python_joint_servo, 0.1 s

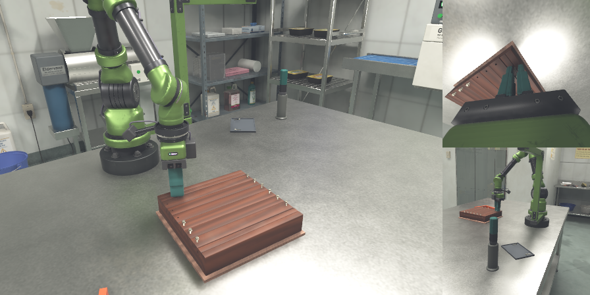R joints 38 17 38 129 -29 45 -59, 312 -21 63, 0 0 -100, -86 51 0, 11. Camera 847 -312 432, -72 56 -41, 62 78 -2
arm.servo_j([0.671, 0.301, 0.666, 2.244, -0.503, 0.790, -1.030])
arm.gripper.move(0.011)

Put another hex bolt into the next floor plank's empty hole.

arm.servo_j([0.596, 0.310, 0.634, 2.219, -0.587, 0.858, -0.960])
